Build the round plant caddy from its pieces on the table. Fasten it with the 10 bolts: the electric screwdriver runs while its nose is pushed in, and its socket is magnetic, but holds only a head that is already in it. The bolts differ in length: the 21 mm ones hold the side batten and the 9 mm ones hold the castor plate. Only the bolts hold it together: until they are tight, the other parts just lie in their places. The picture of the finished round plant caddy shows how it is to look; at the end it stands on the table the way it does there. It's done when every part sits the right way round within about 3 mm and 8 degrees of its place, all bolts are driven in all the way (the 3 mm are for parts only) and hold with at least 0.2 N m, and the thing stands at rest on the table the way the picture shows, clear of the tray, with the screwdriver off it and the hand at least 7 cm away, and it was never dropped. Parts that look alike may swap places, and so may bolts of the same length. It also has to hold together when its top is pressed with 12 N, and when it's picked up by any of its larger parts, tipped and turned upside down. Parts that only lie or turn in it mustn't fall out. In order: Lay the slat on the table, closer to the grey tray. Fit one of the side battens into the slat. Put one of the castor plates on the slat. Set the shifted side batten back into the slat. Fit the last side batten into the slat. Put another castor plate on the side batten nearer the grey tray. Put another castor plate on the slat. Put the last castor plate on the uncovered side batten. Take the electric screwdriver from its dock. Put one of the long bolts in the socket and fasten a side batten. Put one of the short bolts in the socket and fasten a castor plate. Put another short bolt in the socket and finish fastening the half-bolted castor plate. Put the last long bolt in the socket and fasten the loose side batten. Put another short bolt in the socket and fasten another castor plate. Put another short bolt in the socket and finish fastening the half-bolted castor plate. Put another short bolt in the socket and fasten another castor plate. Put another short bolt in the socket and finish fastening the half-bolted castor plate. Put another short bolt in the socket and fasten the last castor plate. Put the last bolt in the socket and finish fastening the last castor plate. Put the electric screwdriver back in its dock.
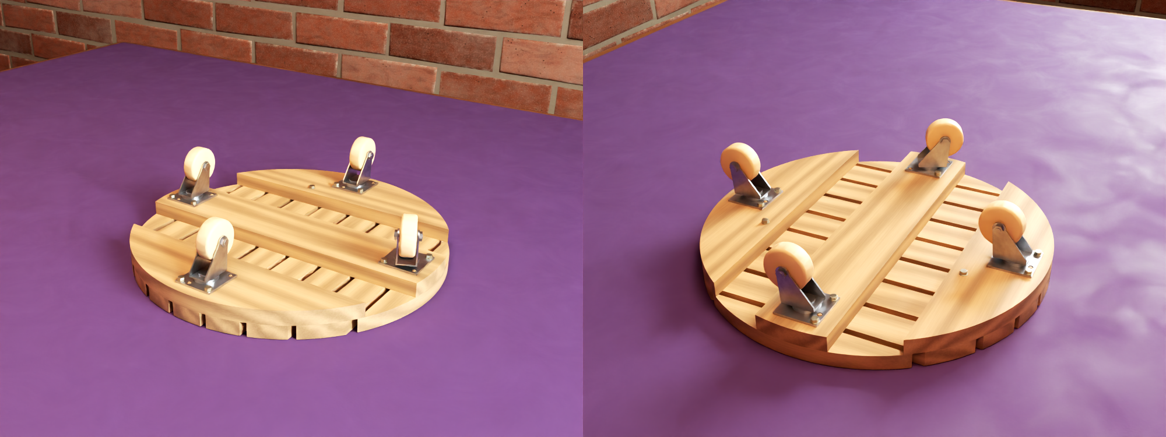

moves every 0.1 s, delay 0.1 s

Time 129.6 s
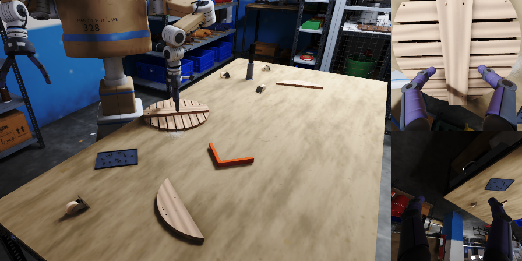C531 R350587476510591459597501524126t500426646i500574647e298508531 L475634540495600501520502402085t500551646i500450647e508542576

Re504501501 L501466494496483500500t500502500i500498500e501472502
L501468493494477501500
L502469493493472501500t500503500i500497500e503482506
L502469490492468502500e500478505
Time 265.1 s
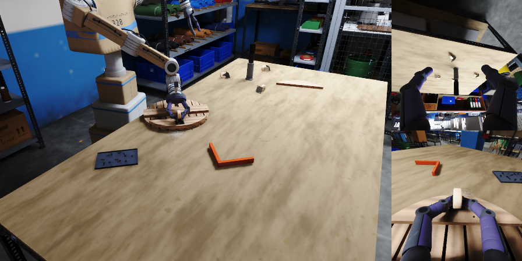C531 R482640512517535408402499481007t500488644i500512645e425575572 L499584688544589485529501596100t500558646i500442647e460507746

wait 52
Ri500458470
hold
hold
hold
Rt500529483
hold
hold
hold
hold
hold
hold
hold
hold
hold
hold
hold
hold
Ri500458469
hold
hold
hold
hold
hold
hold
hold
hold
hold
hold
hold
hold
hold
hold
hold
hold
hold
hold
hold
hold
hold
hold
hold
Rt500528483
hold
R498501499e499502499
R499501498500501500500e499503502
R499501498500502500500
Rt500528483i500459471e498502499
R498502498
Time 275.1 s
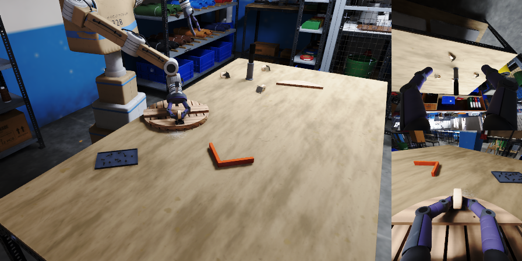C531 R482640512515534407401499483007t500489644i500512645e425576574 L499584688544589485529501596100t500558646i500442647e460507746

R498502498
hold
R497502498
hold
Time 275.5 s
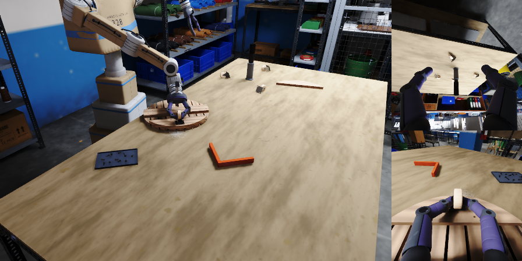C531 R482639512515534407401499483006t500489644i500512645e425576573 L499584688544589485529501596100t500558646i500442647e461507745

R497502497
hold
R497502497
hold
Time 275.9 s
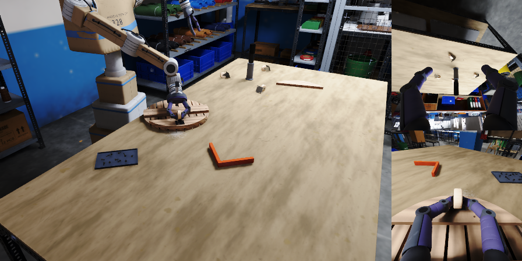C531 R482640511515534407401499483007t500489644i500513645e425576572 L499584688544589485529501596100t500558646i500442647e461507745

hold
hold
hold
hold
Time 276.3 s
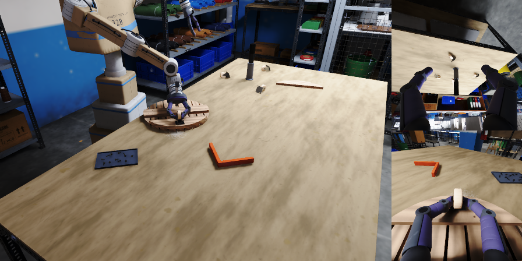C531 R482640511515534407401499483007t500489643i500513645e425576572 L499584688544589485529501596100t500558646i500442647e461507745

hold
hold
hold
hold
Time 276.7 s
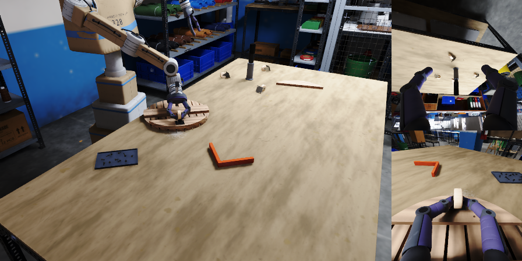C531 R482640511515534407401499483007t500490643i500513645e425576572 L499584688544589485529501596100t500558646i500442647e461507745

hold
hold
Ri500458470
hold
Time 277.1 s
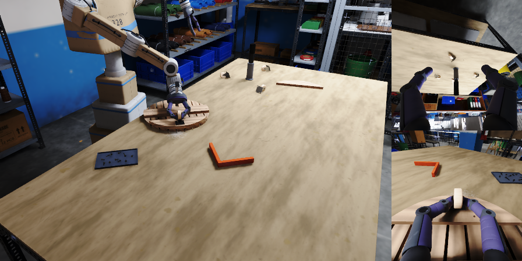C531 R482640511516534407401499483007t500490643i500513645e425576572 L499584688544589485529501596100t500558646i500442647e461507745

hold
hold
hold
hold
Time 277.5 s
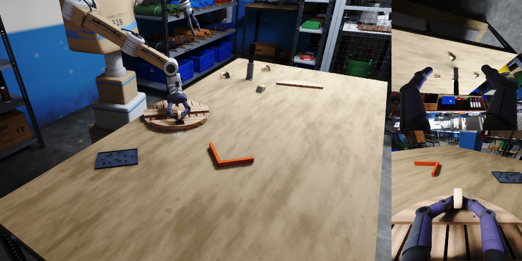C531 R482639511515534407401499483007t500489643i500513645e425576572 L499584688544589485529501596100t500558646i500442647e461507745

hold
hold
hold
hold
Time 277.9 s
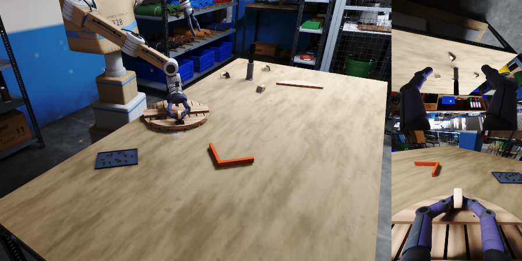C531 R482639511516534407401499483006t500489643i500513645e425576572 L499584688544589485529501596100t500558646i500442647e461507745

hold
hold
R497502498
hold
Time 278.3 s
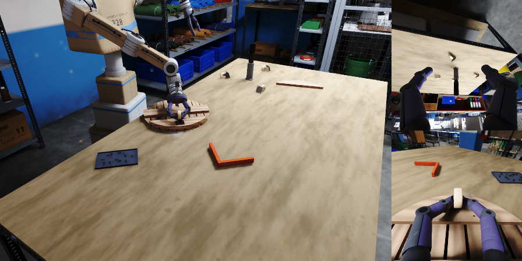C531 R482639511515534407401499483006t500489643i500512645e425576572 L499584688544589485529501596100t500558646i500442647e461507745

hold
hold
hold
hold
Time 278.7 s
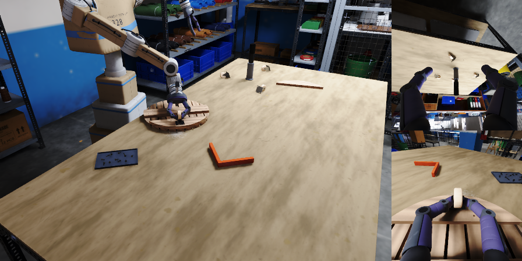C531 R482640511515534407401499483006t500490643i500513645e425576573 L499584688544589485529501596100t500558646i500442647e461507745

hold
hold
hold
hold
hold
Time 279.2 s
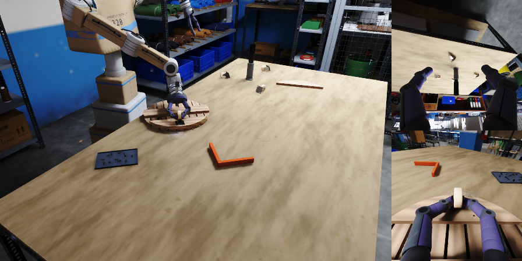C531 R482640511515534407401499483006t500490643i500513645e425576573 L499584688544589485529501596100t500558646i500442647e461507745

hold
hold
hold
hold
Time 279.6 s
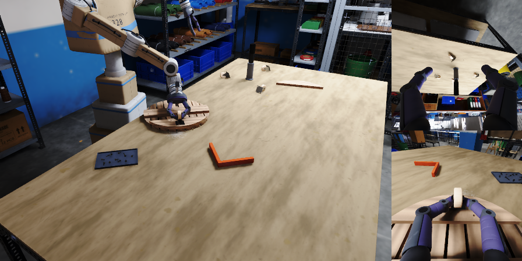C531 R482640511516534407401499483007t500489643i500513645e425576573 L499584688544589485529501596100t500558646i500442647e461507745

hold
hold
hold
hold
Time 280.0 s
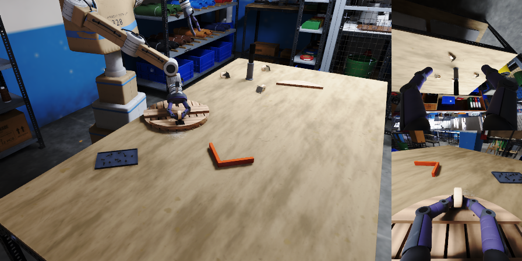C531 R482640511516534407401499483006t500490643i500513645e425576573 L499584688544589485529501596100t500558646i500442647e461507745

hold
hold
hold
hold
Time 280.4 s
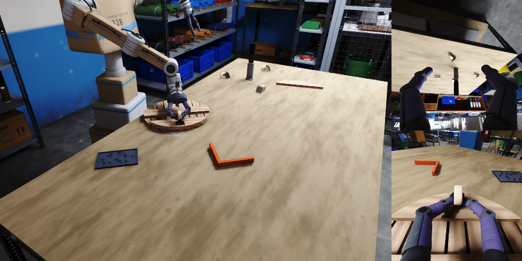C531 R482640512516535408401499483005t500490643i500512645e425576573 L499584688544589485529501596100t500558646i500442647e461507745

Rt500521487i500465474
hold
hold
hold
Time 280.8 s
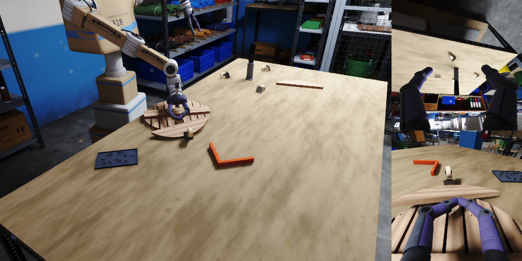C531 R482641511515535408401499483000t500497640i500506643e425576572 L499584687544589485529501596100t500558646i500442647e460507746

Rt500521487i500464473
hold
hold
hold
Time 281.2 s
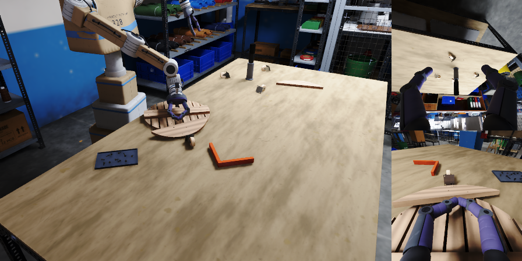C531 R482641511516535408401499483000t500497641i500506643e425576572 L499584687544589485529501596100t500558646i500442647e460507746

Rt500522486
hold
Ri500463472
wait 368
Rt500521487i500464474 Lt500499500i500501500
R497496501t500516491i500470481 L501501501t500495500i500505500
R497493501t500512494i500475486 L505505503500501501500t500491501i500512501
R498488502t500508496i500481489 L510509505501501501500t500480500i500528499
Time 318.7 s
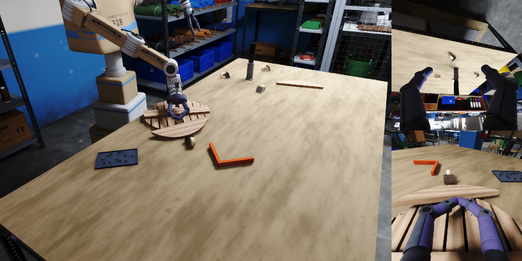C531 R482640511516535408401499483000t500497641i500506644e425576572 L499584688544589485529501596097t500557646i500444647e461507746

R498482503501500499500t500499501i500494497 L514514506501501502500t500473498i500539495
R500478505503501496500t500482503i500515502 L519520508501502503500t500469494i500542489
R504474506504501493500t500488504i500509503 L524526511501503503500t500513500i500492501
R510472507506502488500t500481503i500519503 L526531514502504504500t500512502i500479504
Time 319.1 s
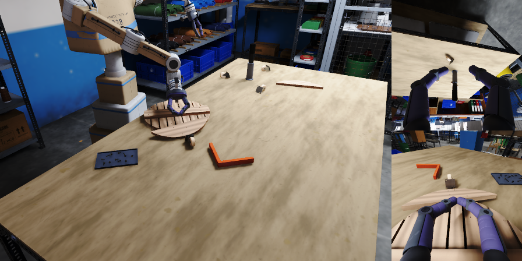C531 R482634512517536408401502483000t500491644i500508644e426571568 L506591690540590486532501595029t500527644i500482643e463512747

R516473507509503483500t500495501i500507501 L527534515502504504500t500503502i500485505
R520474509513503478500t500487500i500515500 L527534516501504504500t500493500i500496501
R522475510516503474500t500499500i500503500 L526534516501504504500t500498500i500504500
R522474510518505472500t500488500i500513500 L525533516502504504500t500498499i500503499e510518484
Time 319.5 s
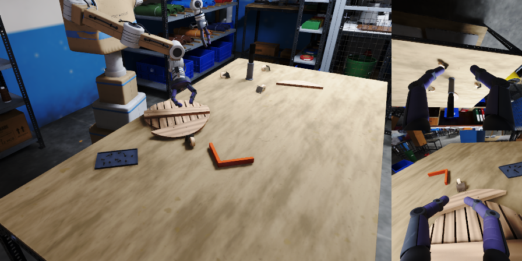C531 R490623516524543413405528488032t500475646i500524647e428562560 L518606697532594486537502593050t500534646i500467647e467522746

R520474510519506472500t500498500i500503500 L524529514502503503500t500490498i500515497
R517473512521506473500t500487500i500513500 L521524513501503502500t500479495i500528491
R514473514523507474500t500498500i500503500 L517520511501503502500t500469489i500541481
R508474517524508477500t500488500i500512500 L511513508t500505502i500491503
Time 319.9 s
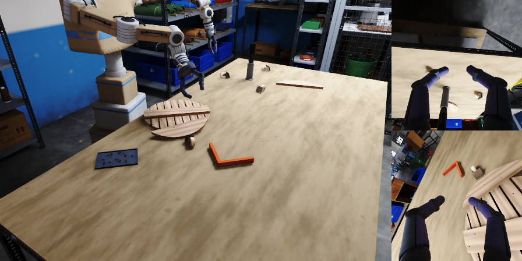C531 R501612522538555425425565510050t500466647i500533647e425555550 L529620704525596486542502591025t500523644i500482644e471530739

R503474519524509478500t500497500i500503500 L507508504500501500500i500477508
R498478516520508483500t500489499i500512499 L503503502
R495484512516507489500
R495486513514506491500i500507500e500480495
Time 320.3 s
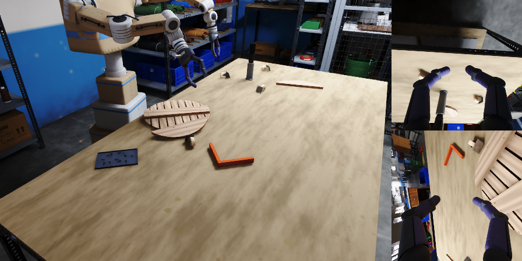C531 R504602530549564440451576542068t500457647i500542647e422553544 L533625706523596486544503590034t500527646i500476646e472534736

R493488512513506493500t500499500i500501500e501468494
R488485514517509492500t500495500i500505500e497461491
R481483518524512490500t500498500i500501500e491460488 Le501505495
R473481523528515490500t500493500i500507500e487459486
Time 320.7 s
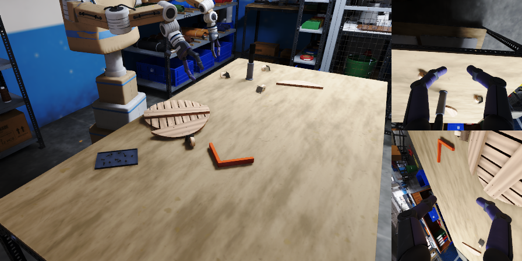C531 R501596535552570450467570563081t500450646i500549647e421542541 L533625706523596486544503590039t500528646i500472646e472533735

R466485523528517493500t500497500i500501500e484466487 Le501505496
R463485522527518496500t500494500i500507500e482470488
R461486522526518498500t500498500i500501500e481473488
R459490521523517500500t500497500i500505500e480476490
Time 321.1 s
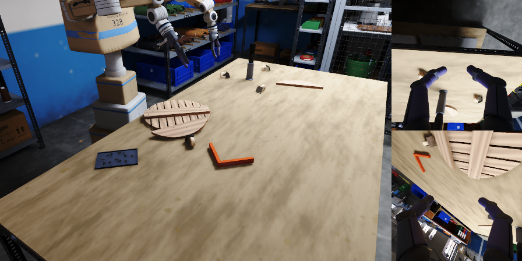C531 R488590546551580468494541591092t500445646i500553647e413526533 L533625706524596486544503590040t500528646i500472646e472534736

R458490520522517501500e478474491
R461493517518515503500e480478494
R469494514514512503500e484480497
R478496510510509503500e488485498
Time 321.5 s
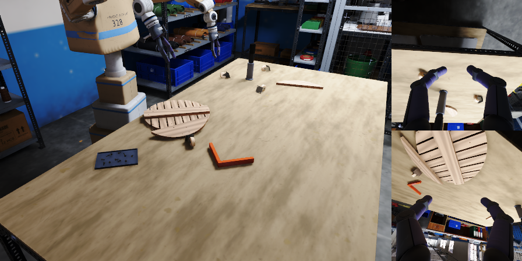C531 R470587554545587482518511598099t500442646i500558647e403515529 L533625706524596486544503590040t500528646i500472646e472534736

R485496506507505502500
R490498503504503501500e495496499
R495499502
hold
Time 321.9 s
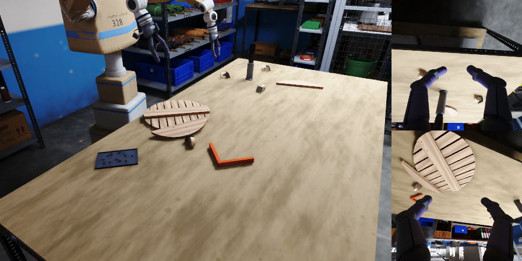C531 R462586557541590487528501596099t500442646i500558647e399511528 L533625706523596486544502590040t500528646i500472646e472534736

hold
hold
hold
B501498498
B503492491
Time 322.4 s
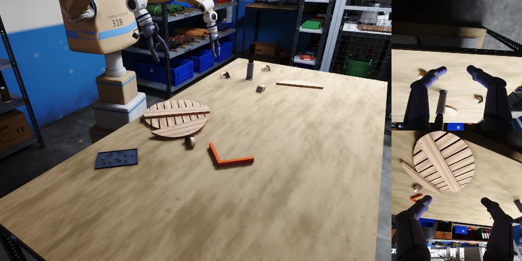C531 R462586557541590487528501596099t500442646i500558647e399510528 L533625706524596486544502590040t500528646i500472646e472534736

B506484481
L498498497501500500500 B510475472
B513467463
B515460454
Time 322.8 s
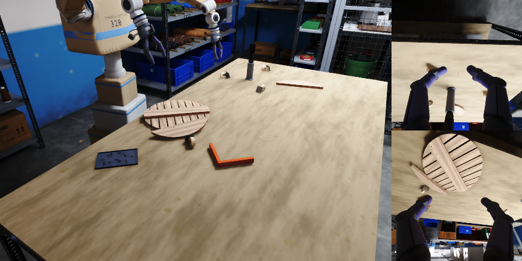C531 R457586546540590485533501594099t500442646i500558647e392511519 L536625690523596485549503587040t500528646i500472646e477534722

B517452446
B518447440
B520442434
B521439430
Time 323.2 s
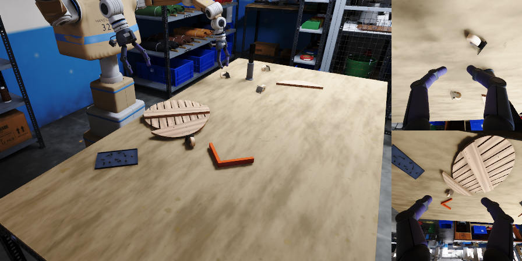C531 R440586513537590479547501588099t500442646i500558647e371511497 L541625643520596482562502579040t500528646i500472646e487534685

B522436427
B522435427
B522435428
B521438430
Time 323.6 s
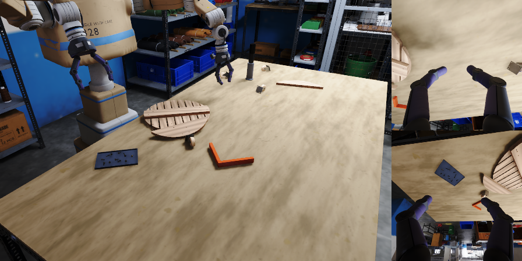C531 R408586472532590471566501575099t500442646i500558647e338510473 L534625577515596478577502563040t500528646i500472646e492534630

B521440432
B520444437
B518449442
B516456449
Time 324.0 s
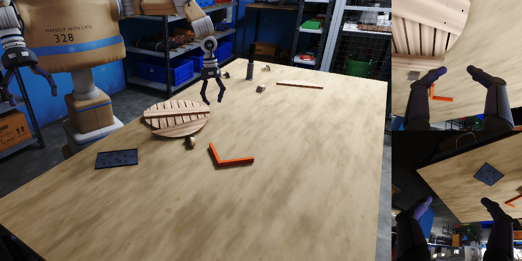C531 R370586441526590465580501560099t500442646i500558647e301510456 L515625518511596475589502546040t500528646i500472646e485534579

B514462457
B511469466
R501498502 B508477475
B505487485
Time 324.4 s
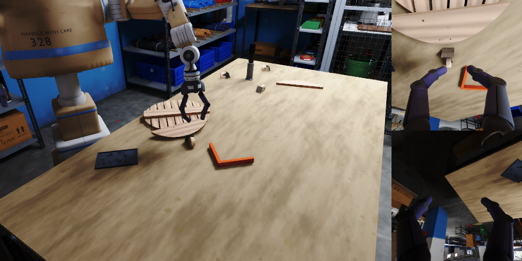C531 R342586426521590462587501549099t500442646i500558647e276510450 L497625482507596474594502534040t500528646i500472646e474534547

hold
hold
hold
hold
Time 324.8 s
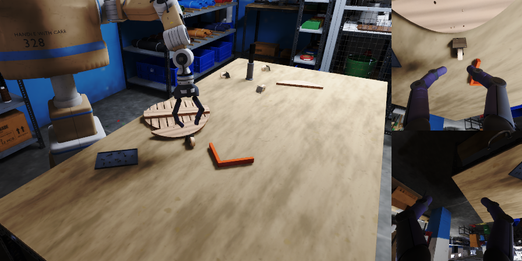C531 R336586424519590461588501547100t500442646i500558647e271510449 L493625476506596474595502531040t500528646i500472646e472534540

hold
hold
hold
hold
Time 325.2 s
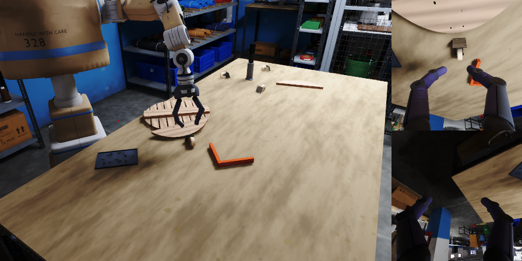C531 R336586423519590462588501547099t500442646i500558647e271510449 L492625476507596474595502531040t500528646i500472646e472534540

hold
hold
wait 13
L499500501
L500503502
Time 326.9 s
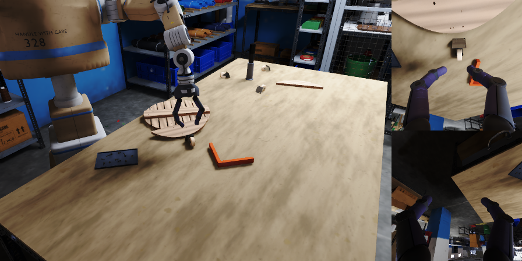C531 R336586423519590462588501547099t500442646i500558647e271510449 L493625476506596474595502531040t500528646i500472646e472534540

L501507502
L502511502
L503515501
L504517501
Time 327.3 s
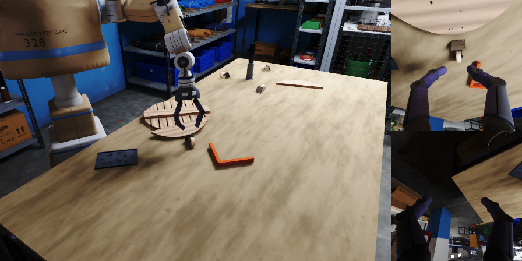C531 R336586424519590462588501547100t500442646i500558647e271510449 L493629476506596474595502531040t500528646i500472646e471537540

L503518500500500501500
L502516498
L501512499
L500509499
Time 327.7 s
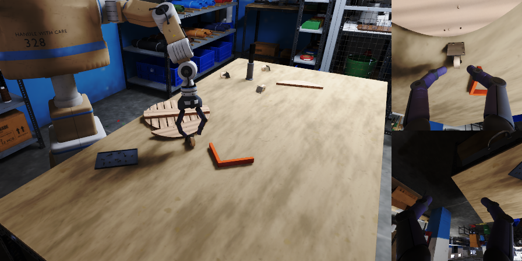C531 R336586423519590462588501547099t500442646i500558647e271510449 L495637476505596474595503531040t500528646i500472646e469543537

L499505500
L499503500
hold
hold
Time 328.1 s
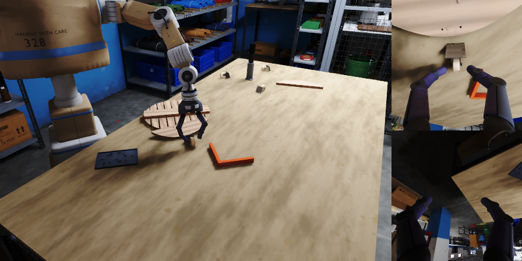C531 R336586424519590462588501547100t500442646i500558647e271510449 L495640475505596474595503531040t500528646i500472646e468546535

hold
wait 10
Lt500495500i500505500
hold
Lt500495500
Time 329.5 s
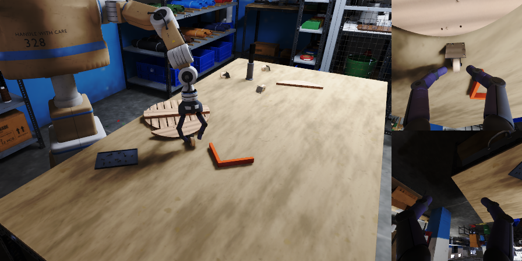C531 R336586423519590462588501547099t500442646i500558647e271510449 L495640475505596474595503531035t500526646i500474646e468546535

Lt500495500i500505500
Lt500495500
Lt500495500i500504500
Lt500495500i500505500
